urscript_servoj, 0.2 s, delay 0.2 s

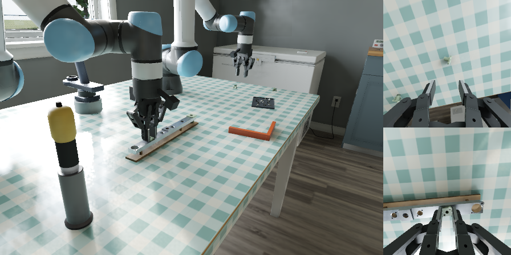R joints 26 11 126 137 90 30, 403 -103 55, 0 0 -100, -6 -100 0, 19. L joints -70 -1 133 132 90 5, 316 734 85, 0 0 -100, -97 26 0, 46. Camera 843 -585 342, -49 78 -39, 84 54 3
servoj([0.4575, 0.1872, 2.1996, 2.3861, 1.5734, 0.5207]) # right
rq_move(200) # right
servoj([-1.2214, -0.0236, 2.3265, 2.3026, 1.5730, 0.0842]) # left
rq_move(119) # left

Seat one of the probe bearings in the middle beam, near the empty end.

servoj([0.4565, 0.1863, 2.2016, 2.3890, 1.5719, 0.5196]) # right
rq_move(157) # right
